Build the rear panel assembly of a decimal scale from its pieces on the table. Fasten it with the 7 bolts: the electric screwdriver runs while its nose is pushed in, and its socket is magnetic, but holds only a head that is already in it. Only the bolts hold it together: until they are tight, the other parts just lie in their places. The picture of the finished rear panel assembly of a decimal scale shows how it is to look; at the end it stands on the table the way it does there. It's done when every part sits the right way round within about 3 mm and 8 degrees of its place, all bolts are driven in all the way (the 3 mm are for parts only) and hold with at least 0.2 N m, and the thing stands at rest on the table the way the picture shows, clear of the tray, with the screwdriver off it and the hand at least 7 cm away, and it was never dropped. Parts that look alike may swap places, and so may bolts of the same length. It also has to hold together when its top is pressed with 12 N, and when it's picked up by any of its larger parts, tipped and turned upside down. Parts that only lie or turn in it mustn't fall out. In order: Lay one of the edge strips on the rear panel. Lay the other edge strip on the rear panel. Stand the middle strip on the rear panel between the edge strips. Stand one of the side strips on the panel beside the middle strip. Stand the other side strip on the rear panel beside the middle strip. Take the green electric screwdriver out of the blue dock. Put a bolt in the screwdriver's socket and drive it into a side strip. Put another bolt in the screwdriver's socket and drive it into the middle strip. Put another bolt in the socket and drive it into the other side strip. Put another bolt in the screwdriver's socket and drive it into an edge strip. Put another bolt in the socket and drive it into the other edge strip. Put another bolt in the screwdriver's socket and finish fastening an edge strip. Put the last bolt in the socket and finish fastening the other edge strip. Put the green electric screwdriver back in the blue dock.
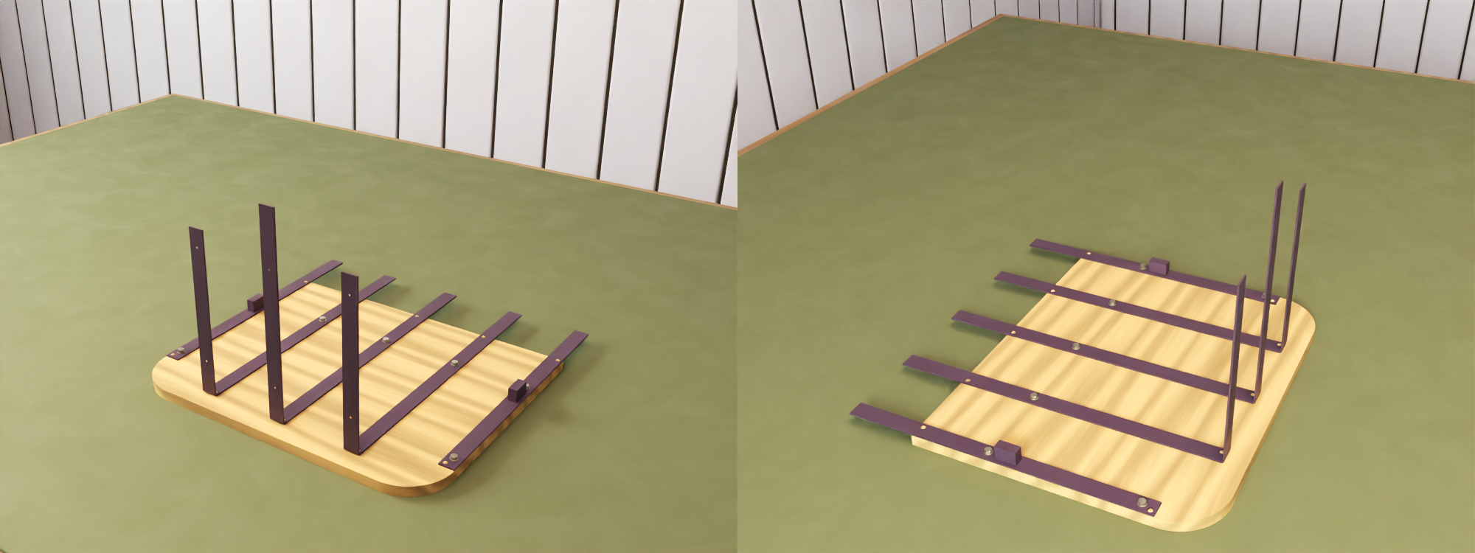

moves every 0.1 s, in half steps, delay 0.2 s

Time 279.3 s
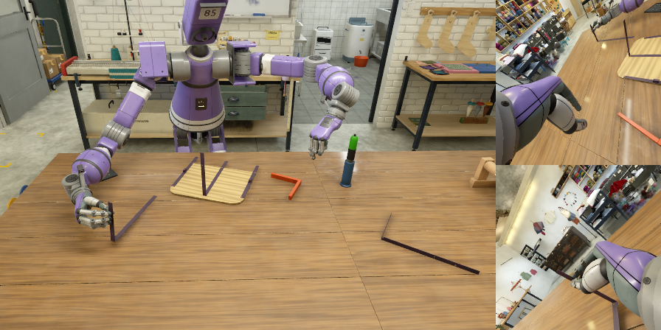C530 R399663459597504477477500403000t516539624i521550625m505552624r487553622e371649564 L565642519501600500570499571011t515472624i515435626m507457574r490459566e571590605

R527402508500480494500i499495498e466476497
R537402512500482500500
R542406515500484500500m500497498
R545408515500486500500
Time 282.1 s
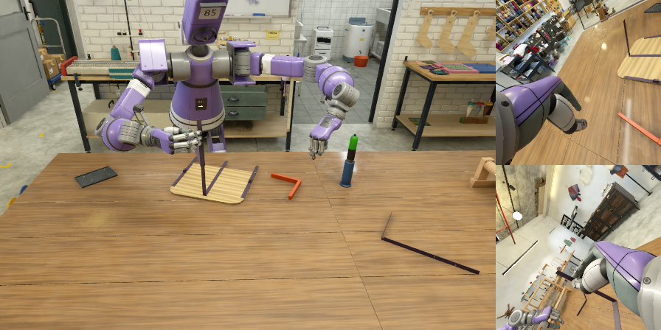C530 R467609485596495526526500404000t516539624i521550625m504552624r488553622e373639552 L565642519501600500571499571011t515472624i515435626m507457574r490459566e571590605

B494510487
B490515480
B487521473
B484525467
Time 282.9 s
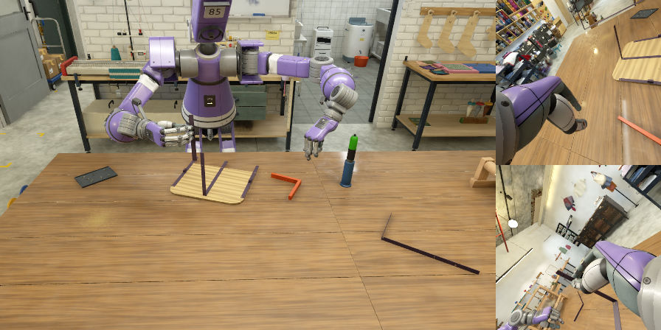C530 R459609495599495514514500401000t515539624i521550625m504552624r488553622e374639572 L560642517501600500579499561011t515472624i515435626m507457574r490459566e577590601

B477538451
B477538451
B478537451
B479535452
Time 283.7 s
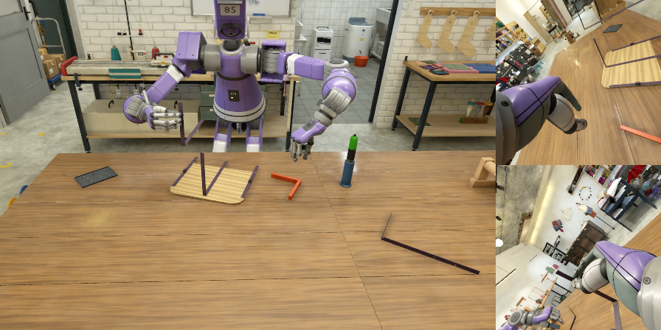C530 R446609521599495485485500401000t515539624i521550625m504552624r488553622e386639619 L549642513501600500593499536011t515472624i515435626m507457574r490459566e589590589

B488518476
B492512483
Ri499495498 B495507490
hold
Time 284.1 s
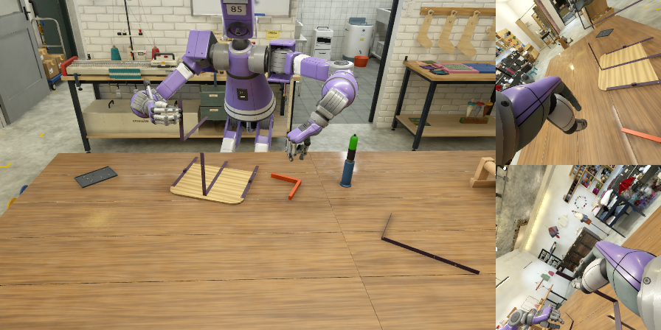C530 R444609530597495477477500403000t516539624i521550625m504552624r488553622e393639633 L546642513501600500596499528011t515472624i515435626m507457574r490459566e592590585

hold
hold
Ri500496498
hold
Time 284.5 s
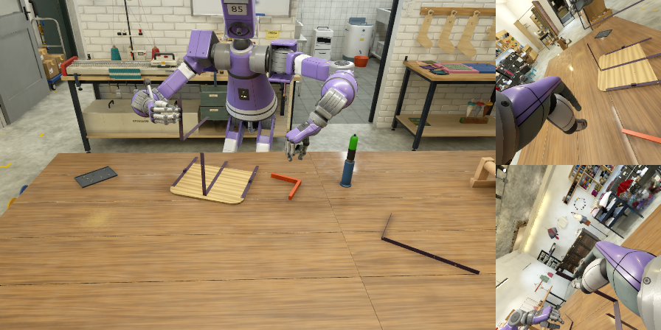C530 R443609531597495476476500403000t515539624i521550625m504552624r488553622e394639636 L545642513501600500596499527011t515472624i515435626m507457574r490459566e593590584

hold
hold
hold
hold
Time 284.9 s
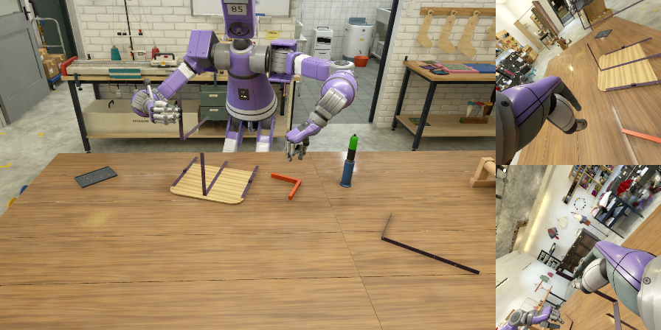C530 R443609531597495476476500403000t516539624i521550625m504552624r488553622e394639635 L545642513501600500596499527011t515472624i515435626m507457574r490459566e593590584

hold
hold
hold
hold
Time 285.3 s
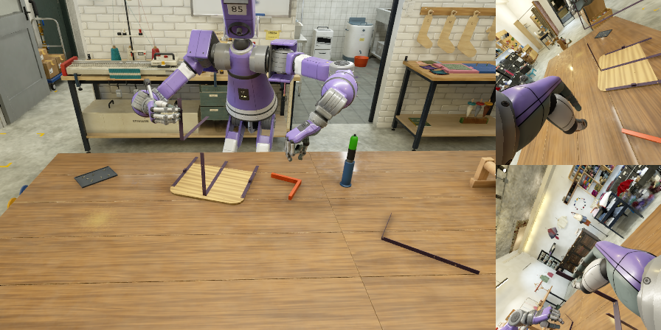C530 R443609531597495476476500403000t516539624i521550625m504552624r488553622e394639635 L545642513501600500596499527011t515472624i515435626m507457574r490459566e593590584

hold
hold
hold
hold
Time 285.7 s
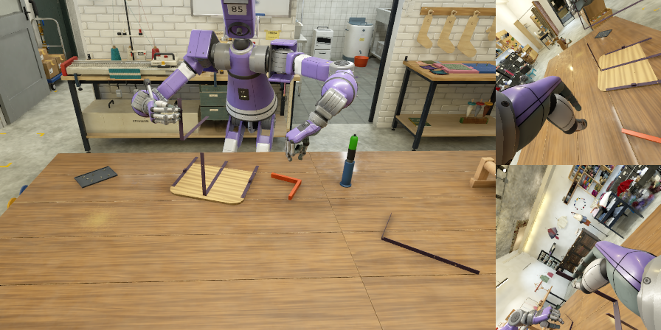C530 R443609531597495476476500403000t516539624i521550625m504552624r488553622e395639635 L545642513501600500596499527011t515472624i515435626m507457574r490459566e593590584

hold
Rt503511497
hold
hold
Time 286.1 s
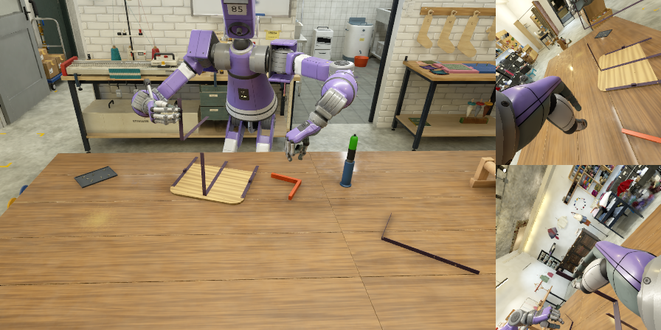C530 R443609531597495476476500403000t516539624i521550625m504552624r488553622e394639635 L545642513501600500596499527011t515472624i515435626m507457574r490459566e593590584

hold
hold
hold
Rt502510496
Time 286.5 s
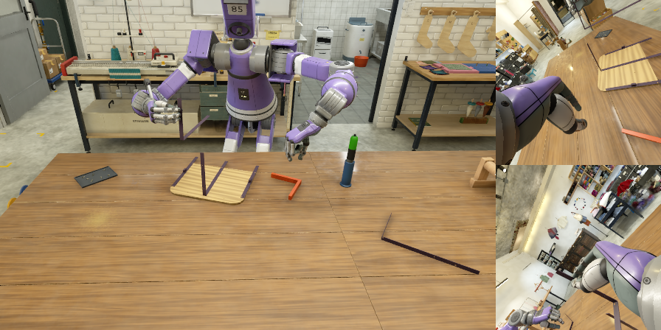C530 R443609531597495476476500403000t516539624i521551625m504552624r488553622e394639635 L545642513501600500596499527011t515472624i515435626m507457574r490459566e593590584

hold
hold
hold
hold
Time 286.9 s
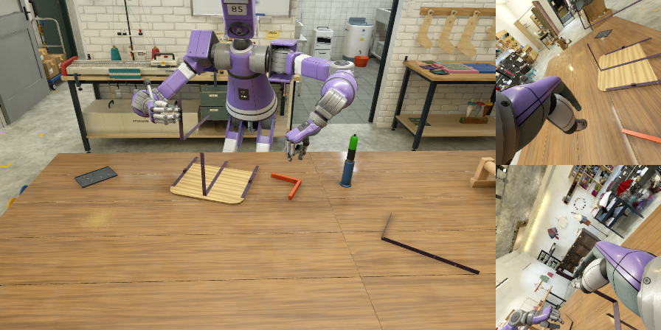C530 R443609531597495476476500403000t516539624i521551625m504552624r488553622e394639635 L545642513501600500596499527011t515472624i515435626m507457574r490459566e593590584

hold
hold
hold
hold
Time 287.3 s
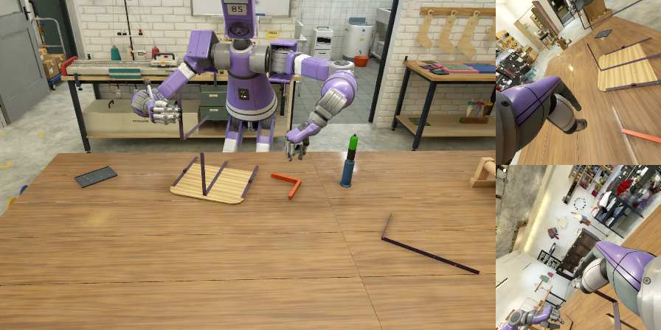C530 R443609531597495476476500403000t516539624i521551625m504552624r488553622e394639635 L545642513501600500596499527011t515472624i515435626m507457574r490459566e593590584

hold
hold
hold
hold
hold
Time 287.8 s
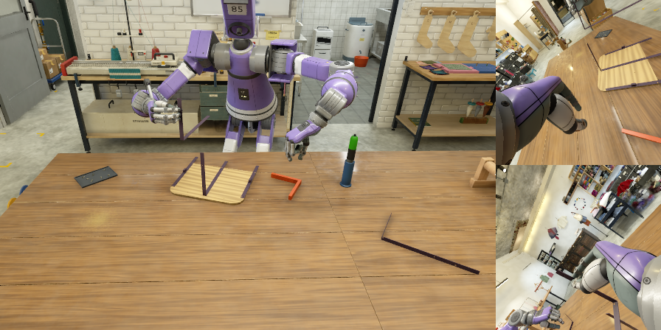C530 R443609531597495476476500403000t516539624i521551625m504552624r488553622e394639635 L545642513501600500596499527011t515472624i515435626m507457574r490459566e593590584

hold
hold
hold
hold
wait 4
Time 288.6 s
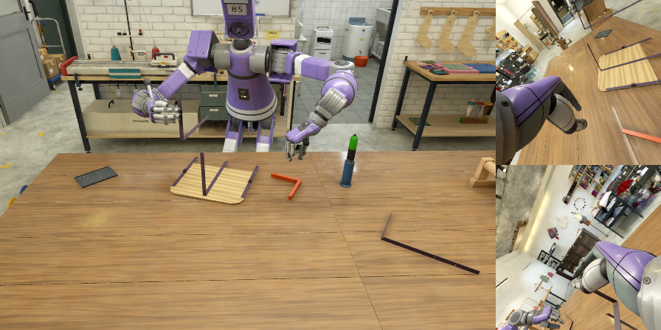C530 R443609531597495476476500403000t516539624i521551625m504552624r488553622e394639635 L545642513501600500596499527011t515472624i515435626m507457574r490459566e593590584

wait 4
Ri499496499
hold
hold
hold
Rt502510497
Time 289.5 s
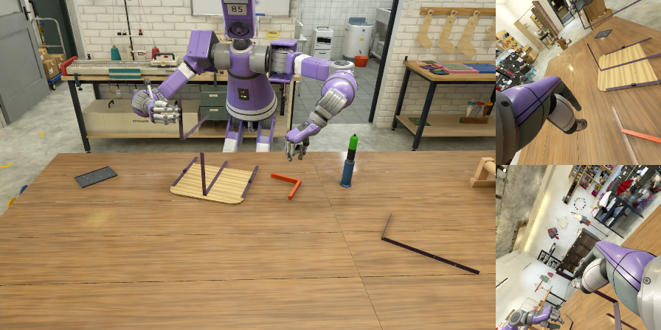C530 R443609531597495476476500403000t516539624i521551625m504552624r488553622e394639635 L545642513501600500596499527011t515472624i515435626m507457574r490459566e593590584

hold
hold
hold
hold
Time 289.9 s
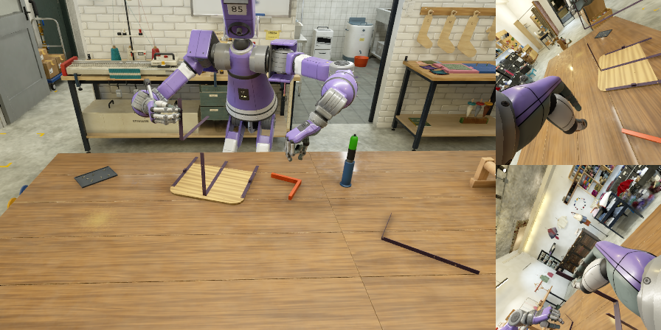C530 R443609531597495476476500403000t516539624i521550625m504552624r488553622e394639635 L545642513501600500596499527011t515472624i515435626m507457574r490459566e593590584

hold
hold
hold
hold
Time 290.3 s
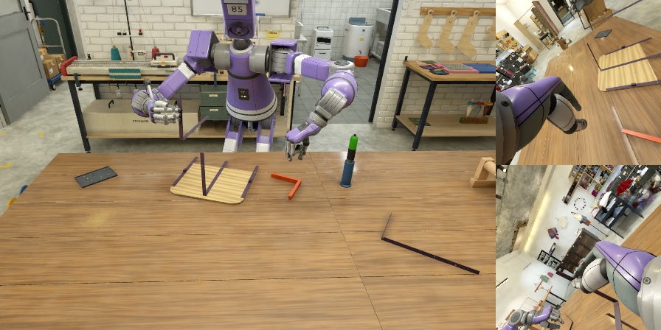C530 R443609531597495476476500403000t516539624i521550625m504552624r488553622e394639635 L545642513501600500596499527011t515472624i515435626m507457574r490459566e593590584

hold
hold
hold
hold
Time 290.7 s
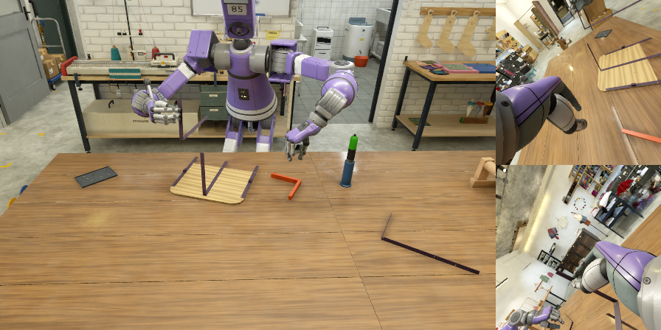C530 R443609531597495476476500403000t516539624i521550625m504552624r488553622e394639635 L545642513501600500596499527011t515472624i515435626m507457574r490459566e593590584

hold
hold
hold
R500502500
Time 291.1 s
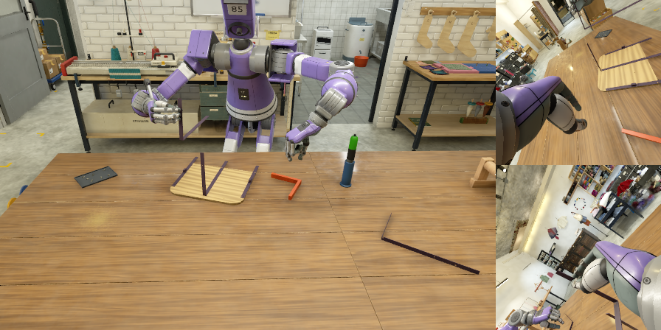C530 R443609531597495476476500403000t516539624i521550625m504552624r488553622e394639635 L545642513501600500596499527011t515472624i515435626m507457574r490459566e593590584

R500508500t502509497i500497498m500497498
R499518501t502508498i500497499m500498499 L497502503
R499530501501500499500t501507498 L484506515497502500500
R499540501 L467514532497506500500
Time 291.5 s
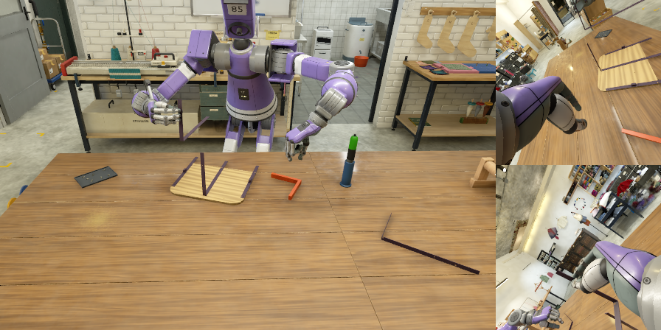C530 R443610531597495476476500403000t516539624i521551625m504552624r488553622e395640636 L545642513501600500596499527011t515472624i515435626m507457574r490459566e593590584

R499546501503500500500r500499499 L451520550494510500500
R499548501m501498499 L438524563492510500500
R500550500t502506498i500498499 L430526571492512500500
R499552499501500499500 L427528574493514501500e513500513
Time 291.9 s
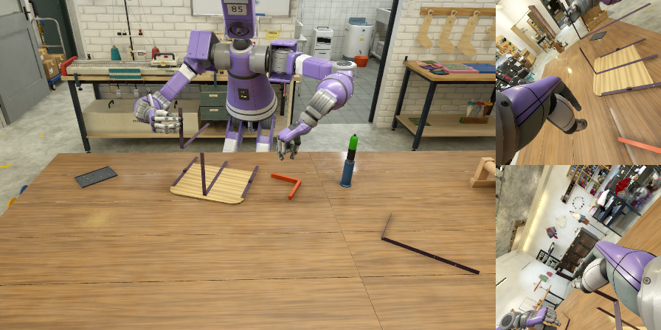C530 R443619531597495476476501403000t515539624i521551626m504552624r487553622e397643637 L537645521501600496597500523011t515472624i515435626m507457574r490459566e596591587

R499556499 L427530574493514501500
R499558499503500500500 L428530572490512501500
R500562497m500499499r500499500 L425532575492514500500
R499564496503500500500 L427528574492514500500
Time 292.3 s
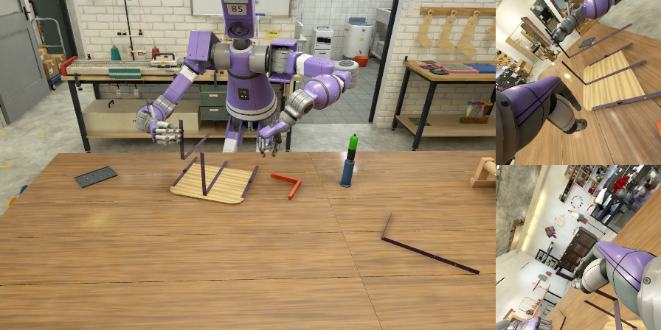C530 R443631531597495476476502403000t516538624i521551625m505552624r487553621e402648639 L522651536501599490599501513011t515472624i515435626m507457574r490459566e599591590

R499566496 L427530574493514501500e482500481
R499562496r500497499 L427530574493514501500
R500552494503502500500 L427528574492512500500
R500544494 L425530575490512501500
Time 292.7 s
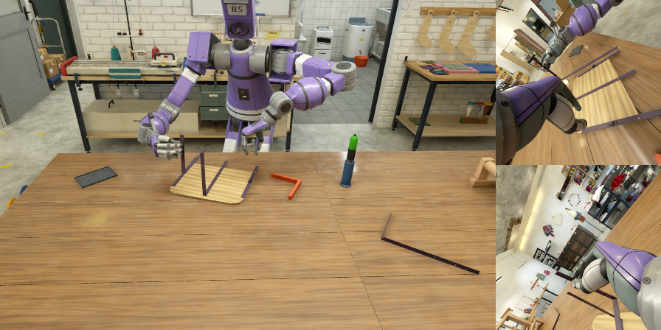C530 R443644530597495476476503403000t516538624i521551625m505553624r487554622e408653639 L506658552499599483600501503011t515472624i515435626m507457574r490459566e596592587

R500538497503500500500 L427530574490514501500
R500534497 L425530575492514500500
R500526497501500499500 L427528574492512500500
R499524496 L427528574490512501500
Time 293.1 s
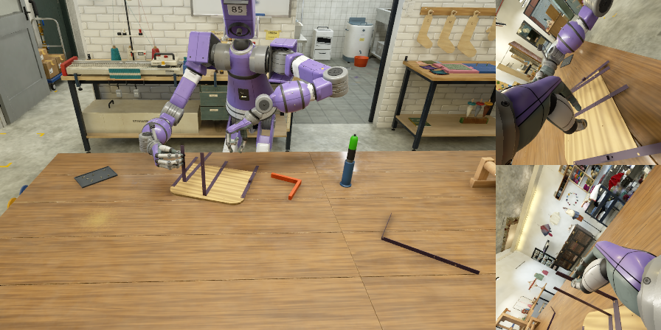C530 R443654529597495476476505403000t516538624i521551625m505553624r487553622e412655638 L490664567498597477600501493011t515472624i515435626m507457574r490459566e588596581

R499520499503500500500 L428530572490514501500
R499516499 L428530572492514500500e418550476
R499512499 L432528568493512501500
R499506499 L441524560493510501500
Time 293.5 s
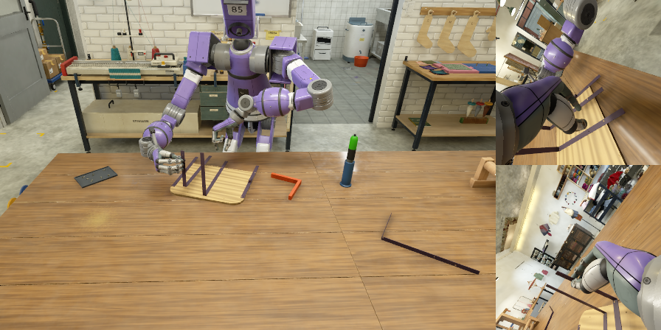C530 R443659529597495476476506403000t516538624i521551625m505553624r487553622e414656637 L474671583495595471599500484011t515472624i515435626m507457574r490459566e573607573

L455518546494508500500
L467510532496506501500
L481506518
hold
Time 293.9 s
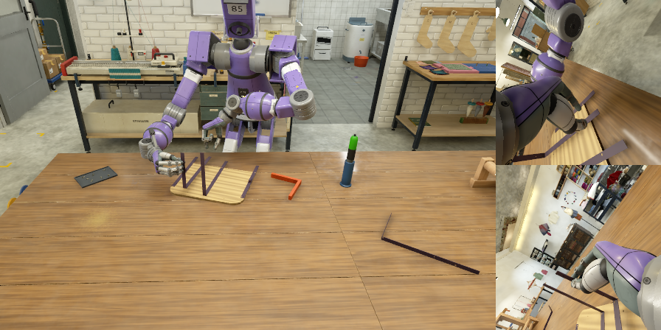C530 R442660529597495476476506403000t516538624i521551625m505553624r487553622e415656636 L462675594493594467597499477011t515472624i515435626m507457574r490459566e557616571

hold
hold
R500500500501500499500
Ri499498499r501497499
